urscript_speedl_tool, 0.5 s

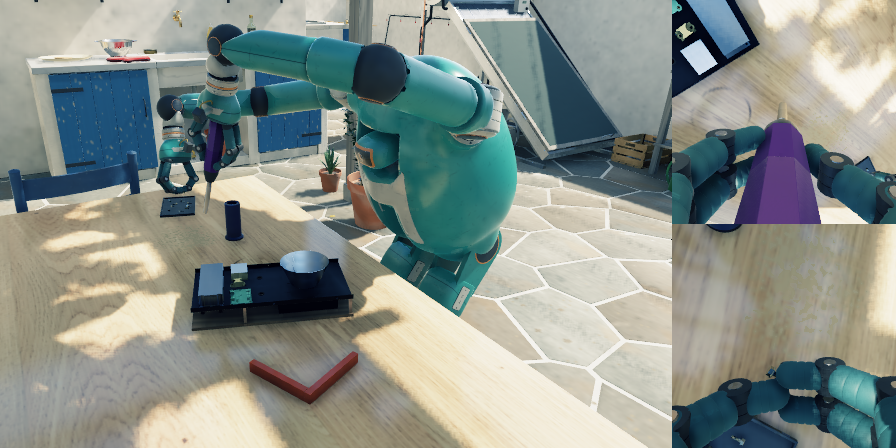R -417 506 1370, 12 92 -38, -68 -21 -70, 0, tips 0 -6 128, 12 4 130, -12 4 130. L -250 313 1066, -23 96 17, -89 -27 35, 23, tips 0 20 145, 12 -20 146, -12 -20 146. Base. Camera 590, 1 39 92, 100 -1 0

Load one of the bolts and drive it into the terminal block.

speedl(in_tool([0.194, 0.075, 0.054, 0.01, 0.80, 0.86]), a=5) # right
rq_move(255) # right
set_thumb([0.000, 0.000, 0.000]) # right
set_index([0.000, 0.000, 0.000]) # right
set_middle([0.000, 0.000, 0.000]) # right
speedl(in_tool([0.000, 0.000, 0.000, 0.00, 0.00, 0.00]), a=5) # left
rq_move(239) # left
set_thumb([0.000, 0.000, 0.000]) # left
set_index([0.000, 0.000, 0.000]) # left
set_middle([0.000, 0.000, 0.000]) # left
set_base([0.000, 0.000, 0.000])
